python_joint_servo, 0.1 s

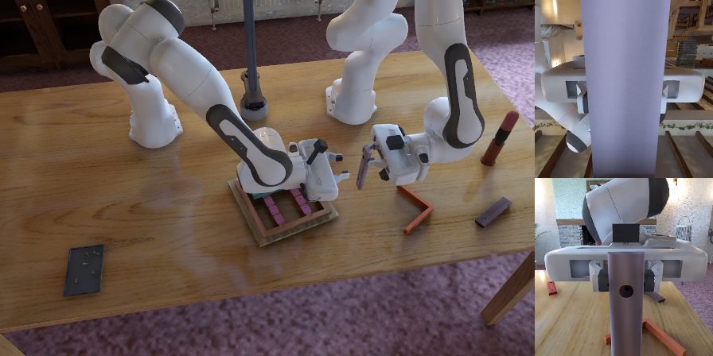R joints 3 41 41 115 114 53 15, 478 177 195, 0 100 1, 100 0 0, 50. L joints 2 15 -17 140 79 100 24, 480 253 227, 0 -100 1, 100 0 0, 31. Camera 1261 -161 1137, -63 11 -77, 16 99 0
right.servo_j([0.056, 0.710, 0.719, 2.010, 1.990, 0.925, 0.265])
right.gripper.move(0.050)
left.servo_j([0.041, 0.270, -0.302, 2.445, 1.374, 1.749, 0.413])
left.gripper.move(0.031)

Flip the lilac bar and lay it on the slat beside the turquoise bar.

right.servo_j([0.076, 0.726, 0.719, 1.985, 2.006, 0.906, 0.254])
left.servo_j([0.052, 0.255, -0.291, 2.456, 1.391, 1.734, 0.419])
left.gripper.move(0.025)
